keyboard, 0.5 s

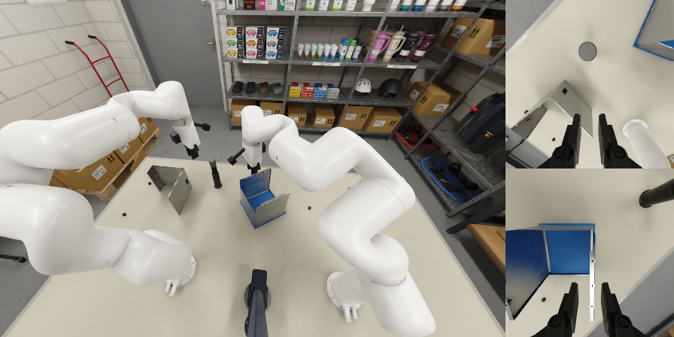R -1 558 531, 0 100 -1, -46 1 89, 28. L -263 485 554, 0 100 0, 71 0 -70, 22. Camera 1568, 0 73 68, 100 0 0

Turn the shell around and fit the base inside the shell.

R> a3 f2 L> a54 f26 w22 q47
